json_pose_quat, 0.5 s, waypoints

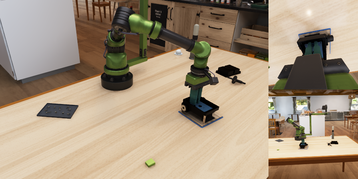R 431 82 57, 0 0 -100, 14 99 0, 10. Camera 875 -647 553, -66 58 -48, 66 75 0
{"arm": {"position": [0.431, 0.082, 0.057], "rotation": [0.002, -0.069, -0.998, -0.001], "gripper": 0.010}}

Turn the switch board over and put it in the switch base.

{"arm": {"position": [0.432, 0.082, 0.056], "rotation": [0.003, -0.069, -0.998, -0.001], "gripper": 0.007}}
